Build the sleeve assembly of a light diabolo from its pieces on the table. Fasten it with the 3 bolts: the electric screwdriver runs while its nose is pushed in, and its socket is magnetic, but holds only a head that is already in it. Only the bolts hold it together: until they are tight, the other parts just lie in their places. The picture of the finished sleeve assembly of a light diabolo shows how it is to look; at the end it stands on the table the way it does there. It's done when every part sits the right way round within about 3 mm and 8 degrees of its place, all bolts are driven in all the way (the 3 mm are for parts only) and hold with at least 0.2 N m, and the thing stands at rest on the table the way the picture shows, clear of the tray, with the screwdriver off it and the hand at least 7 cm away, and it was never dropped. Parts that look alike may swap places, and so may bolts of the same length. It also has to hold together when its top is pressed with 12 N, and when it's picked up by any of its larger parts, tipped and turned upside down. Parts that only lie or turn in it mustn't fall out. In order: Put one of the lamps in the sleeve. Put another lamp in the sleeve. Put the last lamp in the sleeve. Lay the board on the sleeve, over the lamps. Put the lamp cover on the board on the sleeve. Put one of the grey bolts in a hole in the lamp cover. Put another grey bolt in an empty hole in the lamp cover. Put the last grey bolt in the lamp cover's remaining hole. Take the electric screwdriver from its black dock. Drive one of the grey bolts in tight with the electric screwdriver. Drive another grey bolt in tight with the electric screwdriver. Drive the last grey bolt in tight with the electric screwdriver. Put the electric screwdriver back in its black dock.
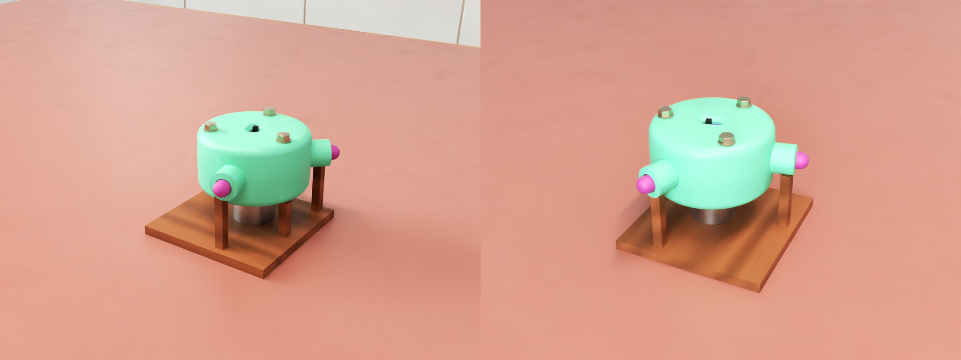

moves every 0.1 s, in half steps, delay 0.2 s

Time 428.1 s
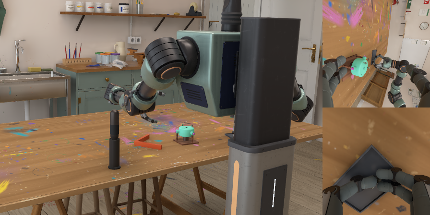C513 R594643726501600500462500408000t500493627i512508629m488508629e640589661 L496605713582535546529406520110t500564646i512437647m488437647e481577614

hold
Rt500500501i500500501m500500501
Rm500499501
Rt500501500
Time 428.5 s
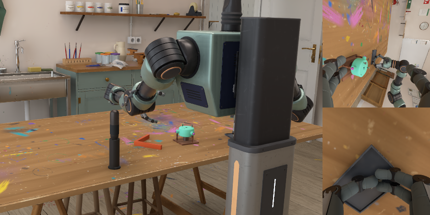C513 R594643726501600500462500408000t500494627i512506629m488507629e639589661 L496605713582535546529406520110t500564646i512437647m488437647e481577614

Ri500499500m500499500
hold
hold
hold
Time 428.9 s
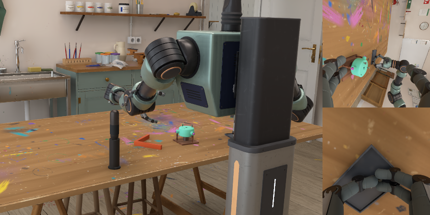C513 R594643726501600500462500408000t500494628i512506629m488507629e639589661 L496605713582535546529406520110t500564646i512437647m488437647e481577614

Rm500499500
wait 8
R501498498
R501492498
R497484497501504503500
R486468491502512507500
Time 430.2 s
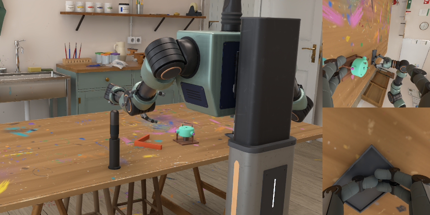C513 R594643726501600500462500408000t500494628i512506629m488506629e639589661 L496605713582535546529406520110t500564646i512437647m488437647e481577614

R473452486504522512500
R456440480503538520500
R445438476502552529500
R431442473500562534500
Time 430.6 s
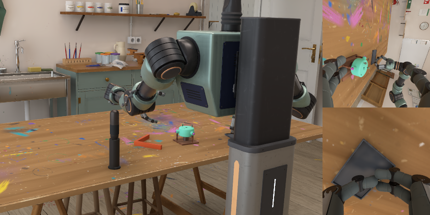C513 R590636725495600502452499412000t500494628i512506629m488506629e643586661 L496605713582535546529406520110t500564646i512437647m488437647e481577614

R424450470496566539500
R420458469490568543500
R420464469486568544500
R425468472482566544500
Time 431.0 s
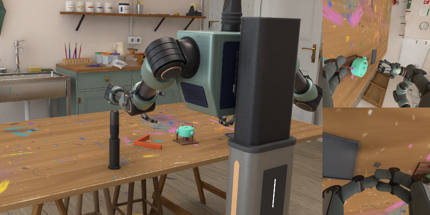C513 R575625719472596509421482442000t500494628i512506629m488506629e650578662 L496605713582535546529406520110t500564646i512437647m488437647e481577614

R429470474477564545500
R431476475473562545500
R429480474470562547500
R429488474468558548500
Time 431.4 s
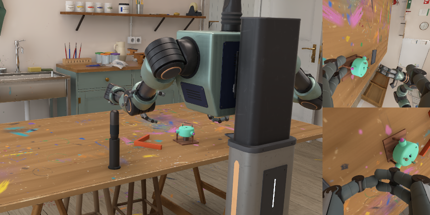C513 R559618714449585515414451487000t500494628i512506629m488506629e653576660 L496605713582535546529406520110t500564646i512437647m488437647e481577614

R428494476465554549500
R426496475461554549500
R427496471459552549500
R429504472457546548500
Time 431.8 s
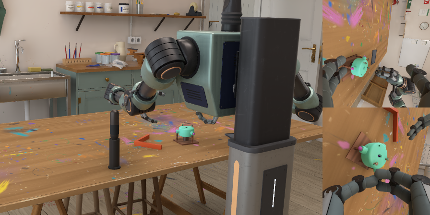C513 R544616710430568521439428534000t500494628i512506629m488506629e649586653 L496605713582535546529406520110t500564646i512437647m488437647e481577614

R431512473457542548500
R446518478464534540500
R462520482472526530500
R479516488483514517500
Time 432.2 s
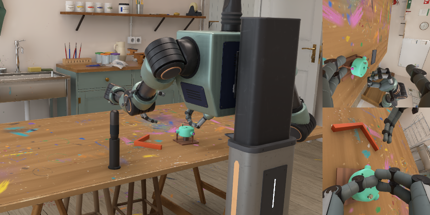C513 R529617705418550528482430569000t500494628i512506629m488506629e636603637 L496605713582535546529406520110t500564646i512437647m488437647e481577614

R490512492493508508500
hold
R501500498
R501498498
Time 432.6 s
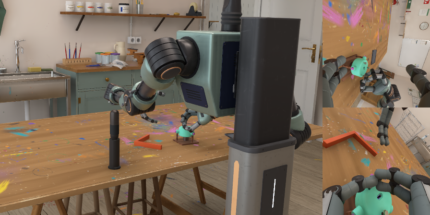C513 R525621703416543532497437577000t500494628i512506629m488506629e628608627 L496605713582535546529406520110t500564646i512437647m488437647e481577614

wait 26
Rm500499499
hold
hold
hold
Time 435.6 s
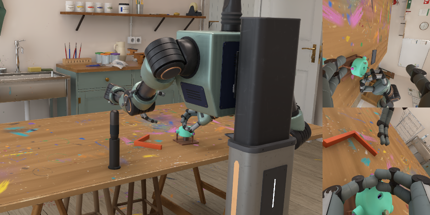C513 R525621703416543532497437577000t500494628i512506629m488506629e627608627 L496605713582535546529406520110t500564646i512437647m488437647e481577614

Rm500499500
hold
hold
hold
hold
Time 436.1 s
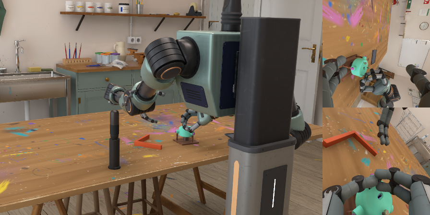C513 R525621703416543532497437577000t500494628i512506629m488506629e627608627 L496605713582535546529406520110t500564646i512437647m488437647e481577614

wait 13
R501500498
R501500498499500502500
R503502499
R502502501499500502500
R502502501499500502500t500502499
R502502501
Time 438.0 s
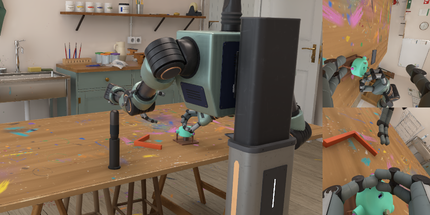C513 R525622703415543532497437578000t500494628i512506629m488506629e628608627 L496605713582535546529406520110t500564646i512437647m488437647e481577614

hold
R500502500i500499500
R498500499501500503500
R499500497t500501500
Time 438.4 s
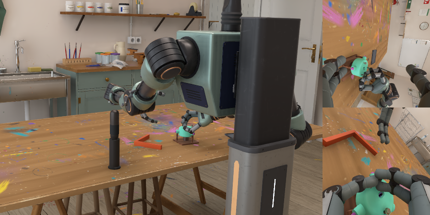C513 R525622704415542531498437578000t500494628i512506629m488506629e628608627 L496605713582535546529406520110t500564646i512437647m488437647e481577614

R499500496502500507500m500499500
R502500494505500510500
R504500495507500515500i500499500
R506500496508500520500m500499500
